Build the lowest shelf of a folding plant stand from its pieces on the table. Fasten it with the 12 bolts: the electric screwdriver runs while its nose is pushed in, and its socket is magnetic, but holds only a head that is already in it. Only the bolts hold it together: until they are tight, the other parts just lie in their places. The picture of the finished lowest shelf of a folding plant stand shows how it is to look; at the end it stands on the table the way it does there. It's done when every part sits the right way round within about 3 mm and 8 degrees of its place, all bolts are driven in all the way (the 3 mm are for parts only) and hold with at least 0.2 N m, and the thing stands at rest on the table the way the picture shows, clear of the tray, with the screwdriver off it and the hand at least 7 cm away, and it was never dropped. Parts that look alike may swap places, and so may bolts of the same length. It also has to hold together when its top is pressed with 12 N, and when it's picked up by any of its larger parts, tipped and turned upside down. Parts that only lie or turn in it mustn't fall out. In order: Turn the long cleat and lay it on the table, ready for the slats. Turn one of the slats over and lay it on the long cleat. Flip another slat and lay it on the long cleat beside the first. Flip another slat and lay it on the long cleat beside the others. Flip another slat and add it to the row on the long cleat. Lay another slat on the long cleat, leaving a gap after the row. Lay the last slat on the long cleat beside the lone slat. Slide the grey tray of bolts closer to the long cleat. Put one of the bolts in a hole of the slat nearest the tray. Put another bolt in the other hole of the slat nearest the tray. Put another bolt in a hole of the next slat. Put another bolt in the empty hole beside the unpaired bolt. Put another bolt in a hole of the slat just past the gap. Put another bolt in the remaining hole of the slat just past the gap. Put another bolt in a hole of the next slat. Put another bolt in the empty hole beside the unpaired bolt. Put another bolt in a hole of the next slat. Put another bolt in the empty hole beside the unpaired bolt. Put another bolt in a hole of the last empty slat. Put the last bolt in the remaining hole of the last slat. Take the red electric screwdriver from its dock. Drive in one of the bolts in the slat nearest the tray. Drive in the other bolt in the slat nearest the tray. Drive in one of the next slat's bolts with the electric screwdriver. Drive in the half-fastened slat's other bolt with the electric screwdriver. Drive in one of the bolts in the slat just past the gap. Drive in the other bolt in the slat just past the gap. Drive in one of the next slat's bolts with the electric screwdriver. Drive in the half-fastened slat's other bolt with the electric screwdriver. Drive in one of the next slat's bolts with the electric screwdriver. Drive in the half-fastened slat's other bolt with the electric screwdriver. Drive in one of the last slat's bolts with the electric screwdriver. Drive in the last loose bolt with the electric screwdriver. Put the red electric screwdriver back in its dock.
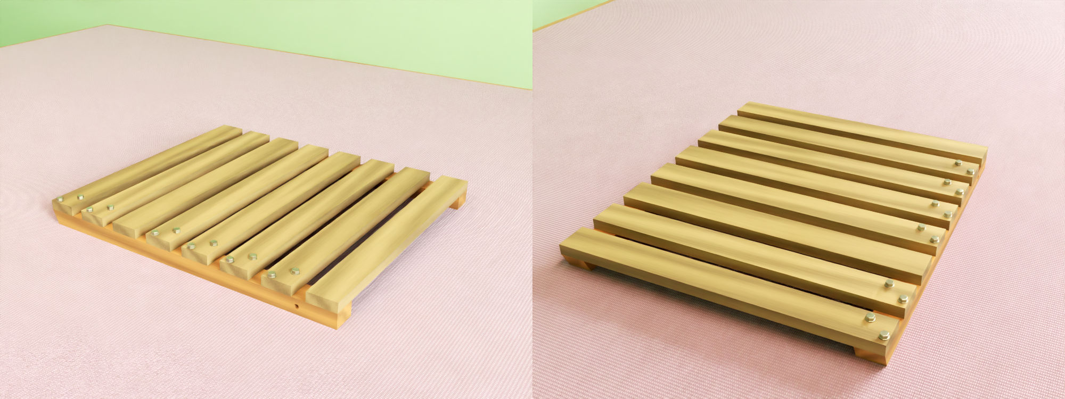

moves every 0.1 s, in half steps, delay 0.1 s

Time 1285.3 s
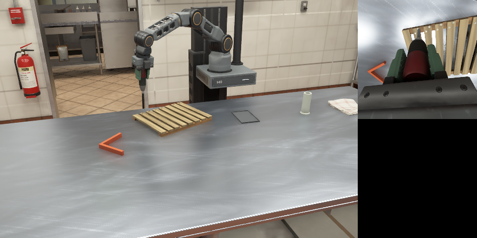C523 R452606631488599511581503559035e518539685

hold
hold
hold
hold
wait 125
R500492500
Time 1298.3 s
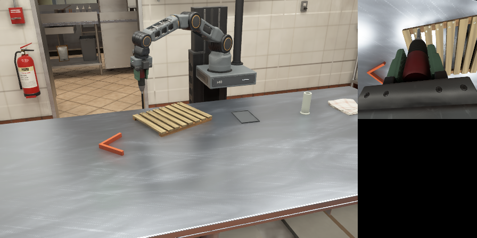C523 R451606630489599512581502559035e516543684

R500480500
R504462499500498500500
R514440492500496500500
R531430478500492500500
R557444459500486500500
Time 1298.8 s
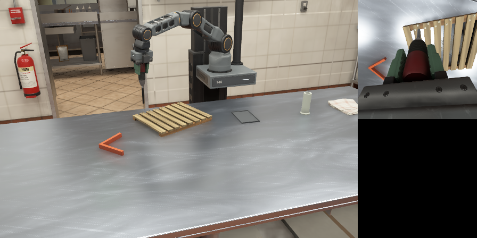C523 R453596629489599511579502561035e517541684

R579464442500482500500
R591474435500480500500
R594476435500480500500
R594478438500480500500
R592482442500480500500
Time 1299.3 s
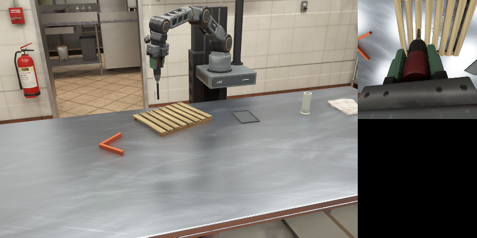C523 R475587613487599510568502574035e528536680

R591484445500480500500
R594482448500480500500
R596482451499480498500
R600484456499480498500
R602486462500480500500
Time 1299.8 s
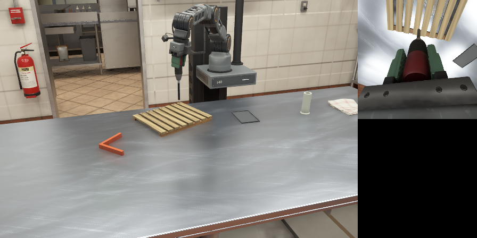C523 R501583599486599507553502585035e539534674

R604488465500478500500
R604492468500478500500
R604494471500480500500
R606492477500480500500
R607490481499478498500
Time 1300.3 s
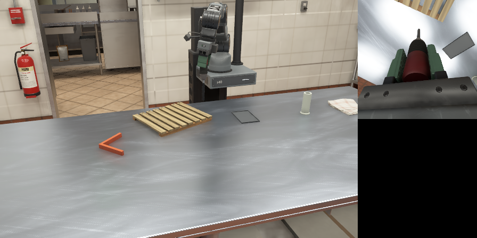C523 R529581590484599504535502594035e552533672

R609492487499478498500
R611496490502480499500
R611498493502480499500
R610498496500478500500
R608494503500478500500
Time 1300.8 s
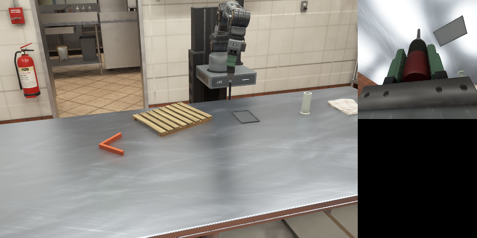C523 R559581587484599501516501599035e564532671

R609494510500478500500
R609496514499480498500
R611498516499480498500
R609498520500478500500
R607500524500478500500
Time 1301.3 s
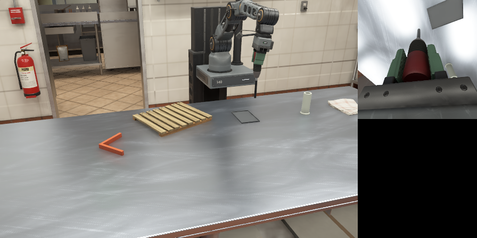C523 R589580590484599497496502600035e576531674

R604500531500480500500
R602500535500480500500
R602502538502478499500
R600504542502478499500
R597502547500478500500
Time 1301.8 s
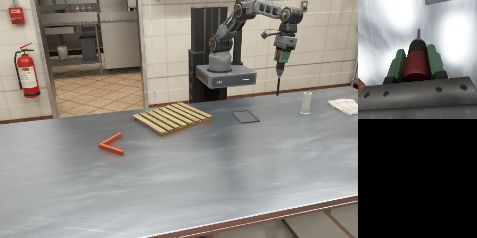C523 R617581599485599495476501597035e588530678

R596500553499478498500
R595500555499478498500
R593502555500480500500
R593502555500480500500
R591500556502480499500
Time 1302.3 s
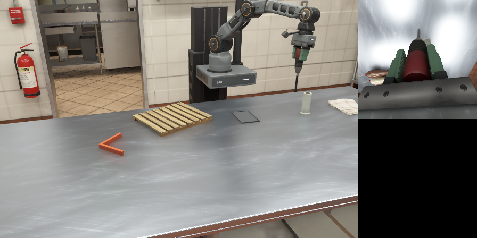C523 R643582614486599491457502590035e598529685

R583502555502480499500
R571504549500482500500
R551502537500488500500
R531500521500494500500
R514498509
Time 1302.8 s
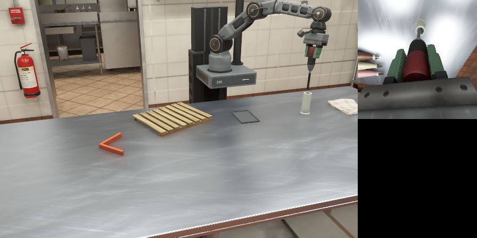C523 R662583626487599490444502583035e607531690

hold
hold
hold
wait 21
R498500501
R497512502
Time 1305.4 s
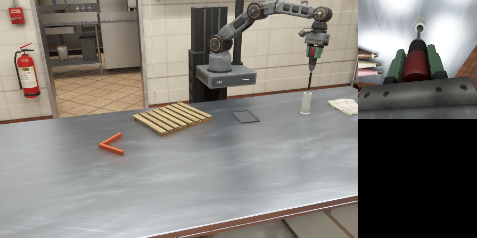C523 R663583627488599490444502583035e608532690

R496526505
R496542505
R498554504
R500562503502498499500
R500566500
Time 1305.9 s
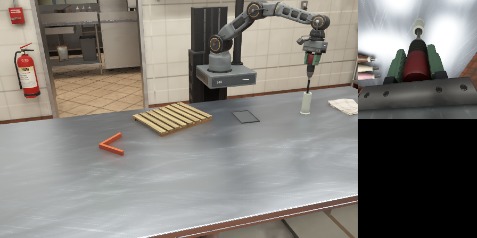C523 R662594628488599490444502583035e608531691

R500562500500500500500
R502556499
R501544502
R500532500
R498524501
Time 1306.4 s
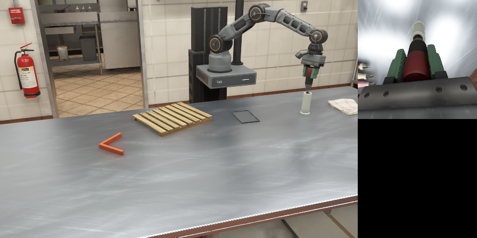C523 R663609628488599490444501583035e610535689

R498524501
R500522500
R500518500
R498512501
hold
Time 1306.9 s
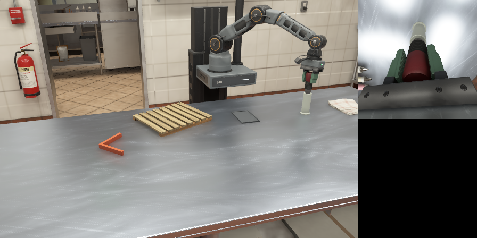C523 R663615628489599489444502583035e611537688

hold
hold
hold
hold
R497502502501500502521
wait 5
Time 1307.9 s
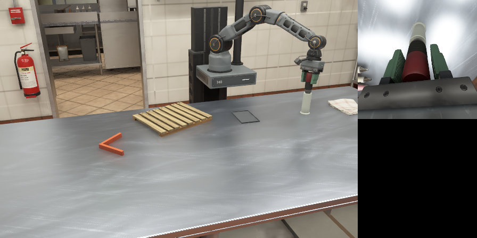C523 R663616628489599490444502583048e611537688

hold
R500490500
R500474500500500500507
R502450499
R502432499500500500512
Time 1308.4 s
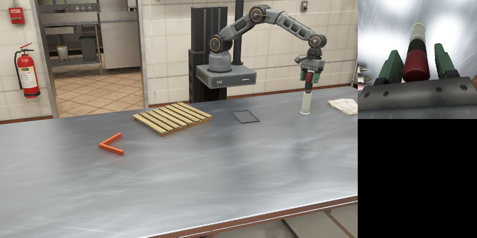C523 R663613628488599490444502583056e611536688

R500424500
R500424500500500500512
R498438501
R498458501
R498478501
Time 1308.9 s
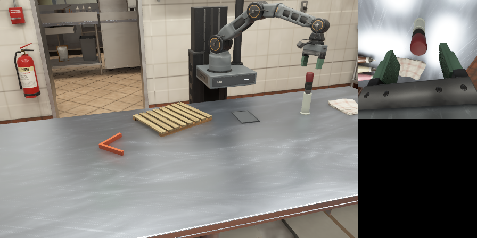C523 R663595628488599490444502582070e608532690

hold
hold
hold
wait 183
R498498497500502500500
R492488493500508500500
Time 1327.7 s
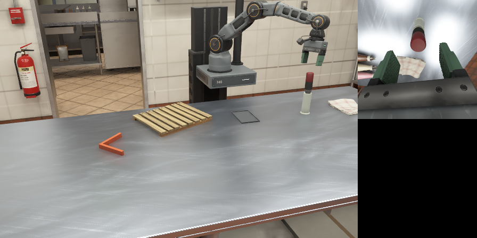C523 R663592628488599490444502582070e608531691

R483486488500516500500
R467498477500532500500
R456512468501546502500
R450520465501554502500
R449522466498556501500
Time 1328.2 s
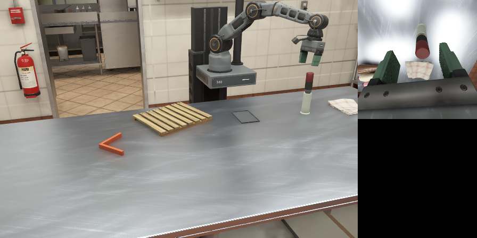C523 R656591623486599493464501593070e606532688

R448522465498556501500
R446522463500554503500
R448524465501554502500
R447524467501554502500
R444522470501556502500
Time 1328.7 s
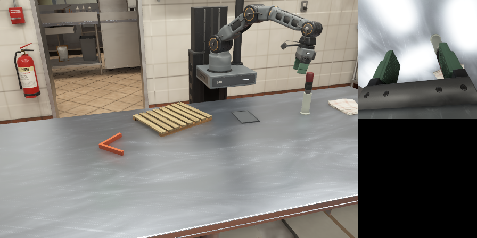C523 R642598614484599502515501599070e601536681

R442522471498556501500
R444520473498554501500
R447520473501554502500
R445522474501554502500
R443522475501554502500
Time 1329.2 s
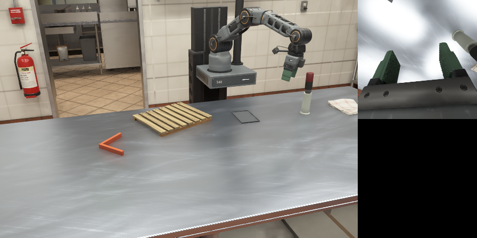C523 R627603606486598510562501578070e595539674

R443522475500556500500
R442524474500556500500
R442522477501554502500
R441522479501554502500
R441526482502554499500
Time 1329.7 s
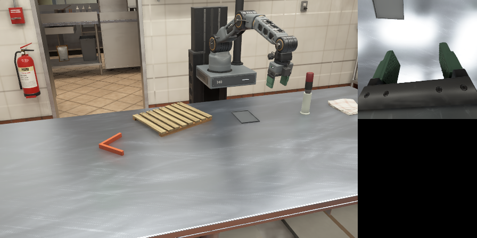C523 R612610600493598517593500537070e587542668

R441526482502554499504
R441522482500554500500
R441520485500554500500
R439522489503556500500
R439522489503556500500
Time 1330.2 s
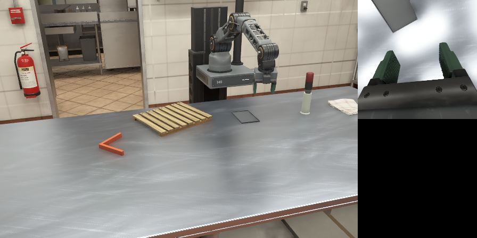C523 R596616595503598520599500486072e578544665

R440522488500554500497
R440520488500554500500
R439520489500554500500
R440520491500554500500
R440520493502554499500
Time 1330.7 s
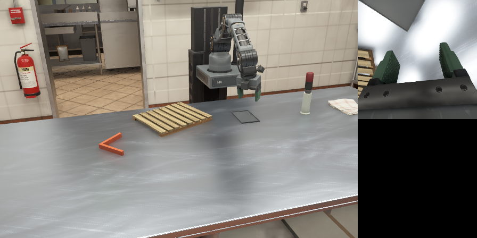C523 R579622592513598517579500439071e568545663

R438522495502554499500
R436524496500554500500
R439522499499556498500
R439522499499556498500
R437522500500554500500
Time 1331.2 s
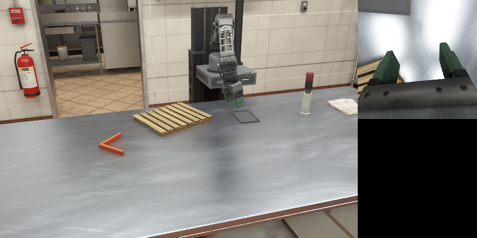C523 R563628590522597508538499407071e558544663

R437522503500554500500
R438522505499554498500
R436522506499554498500
R436522506500556500500
R436520509500556500500
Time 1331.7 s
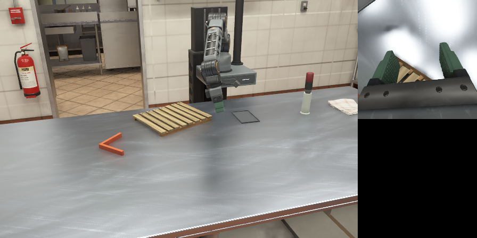C523 R546634591524597496487499401071e549544665

R436520509500554500500
R438520507499554498500
R438520507499554498500
R437522510500554500500
R443520508500548500500
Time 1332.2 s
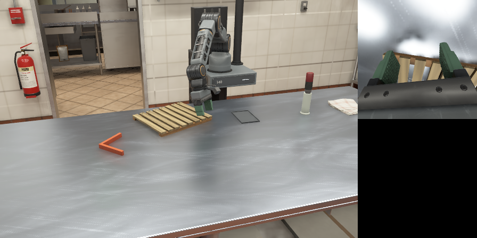C523 R529639593520597484440499420071e541543667

R458516507500536500500
R474510505500522500500
R488504501498510501500
hold
R500498500500500500500
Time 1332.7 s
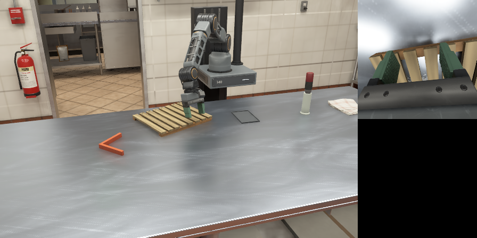C523 R519643595515596478419499441071e537544668

hold
hold
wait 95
R500504500500500500504
R500514497498500501500
R499522496498498504500
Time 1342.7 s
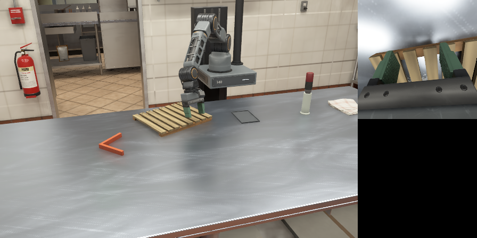C523 R519643595515596478419499441071e537544668

R500524497498498504500
R500522497497500502500
R502518499498500501500
R500510500
R500506500
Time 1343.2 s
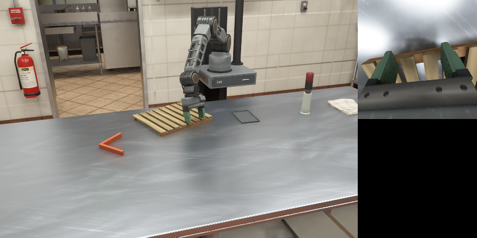C523 R519649594513596476420496441075e537548667

R500508500498500501503
R500508500
R501506502500500500500
hold
R501502502500500500495
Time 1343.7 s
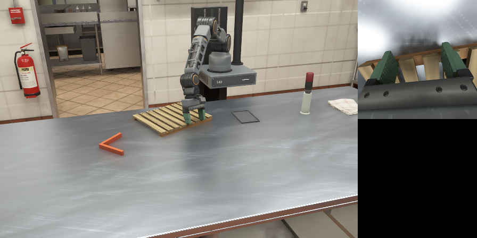C523 R518650594513596476420495440078e537548666

hold
hold
hold
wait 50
R498502501
R498504504
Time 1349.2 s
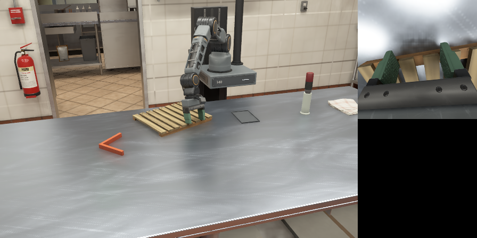C523 R519651594512596476420495440073e537548666

hold
R498504504502500499500
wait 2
R500504503502502499460
R500504503502502499460
R498504504502500499460
hold
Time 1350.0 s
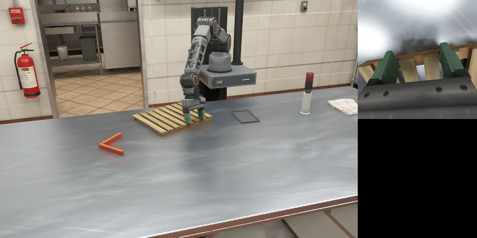C523 R518651594513596475420495440073e537548666

R500504503503500500460
R500504503503500500460
R500504503502500499460
hold
hold
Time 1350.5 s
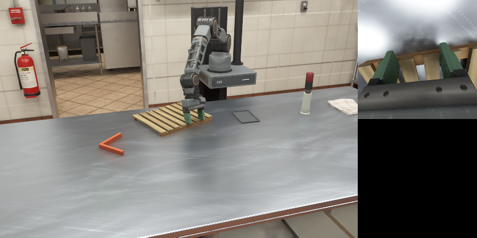C523 R518651594512596476420495440071e537548666

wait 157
R500500500
R500498500502500499514
hold
R500494500
R500482500
R503466500502500499504
R503450498
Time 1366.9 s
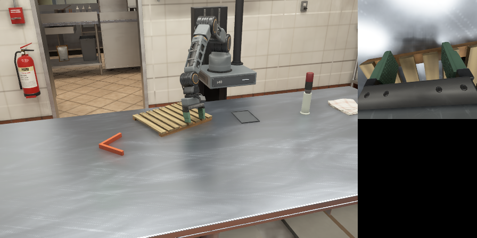C523 R518648594513596476420496441082e537547667

R507434492502500499492
R512416486502500499500
R515408483503500498500
R512412483502500496505
R507424487
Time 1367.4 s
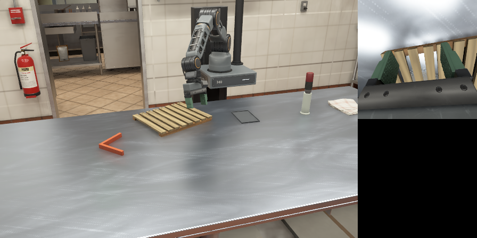C523 R521628591514596477420498441076e540539671

R506442491502500499500
R505464494
R502484496
hold
hold
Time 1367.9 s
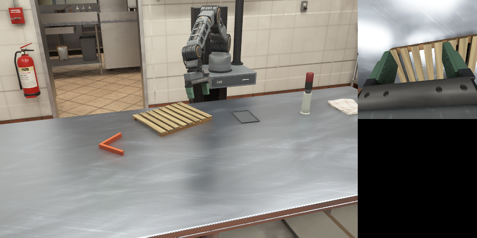C523 R522617589515596478420499441080e542535673

hold
hold
hold
hold
hold
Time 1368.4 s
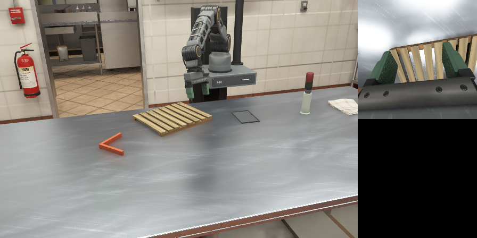C523 R522617589515596478420499441080e542535673

hold
hold
hold
hold
hold
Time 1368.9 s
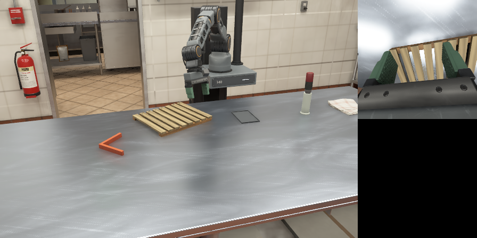C523 R522617589515596478420499441080e542535673

done
